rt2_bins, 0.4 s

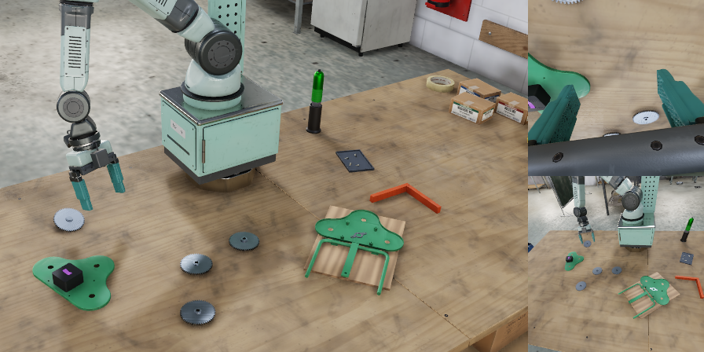R 96 -382 868, 31 10 -95, -31 95 0, 88. Camera 1353 -860 1736, -68 51 -52, 57 82 5

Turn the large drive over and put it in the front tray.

0 73 95 99 130 121 135 16
